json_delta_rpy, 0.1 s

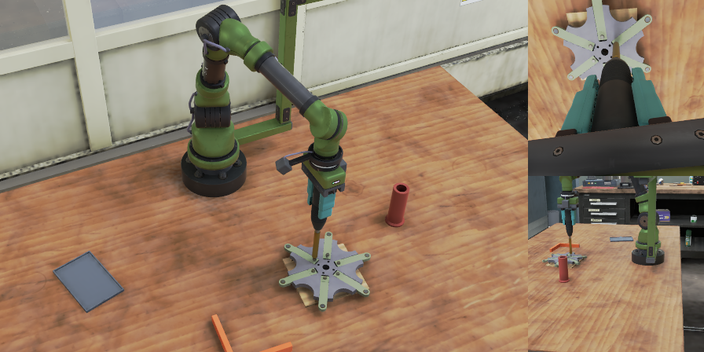R 389 77 208, 0 0 -100, -100 0 0, 36. Camera 1294 -541 1290, -65 35 -68, 45 89 3

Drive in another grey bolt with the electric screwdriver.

{"arm": {"position": {"x": -0.5, "y": 0.1, "z": -0.1}, "grip": 0.27}}
